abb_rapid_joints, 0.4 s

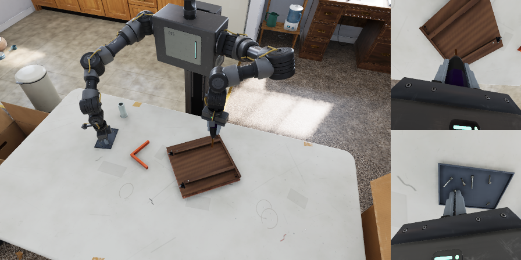R joints 76 22 -100 60 -71 -4 -2, 604 -249 16, 0 0 -100, -76 -65 0, 2. L joints 123 47 -122 122 -72 15 -19, 448 330 266, 0 0 -100, 0 -100 0, 34. Torso joints 748. Base. Camera 1174 589 1166, -58 -28 -76, -45 89 1
T_ROB_R: MoveAbsJ [76.2,21.6,-99.9,60.2,-70.7,-3.9,-1.8], vmax, fine, tool0;
T_ROB_R: g_MoveTo 2.3;
T_ROB_L: MoveAbsJ [122.7,46.6,-122.0,122.1,-72.3,14.5,-18.6], vmax, fine, tool0;
T_ROB_L: g_MoveTo 33.6;
Set_torso [747.5];
Set_base [0.0,0.0,0.0];

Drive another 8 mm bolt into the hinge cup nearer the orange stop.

T_ROB_R: MoveAbsJ [81.0,24.4,-100.3,68.1,-72.8,-1.7,0.6], vmax, fine, tool0;
T_ROB_R: g_MoveTo 3.9;
T_ROB_L: MoveAbsJ [120.7,39.6,-118.7,122.9,-70.6,14.9,-10.4], vmax, fine, tool0;
T_ROB_L: g_MoveTo 0.3;
Set_torso [750.9];
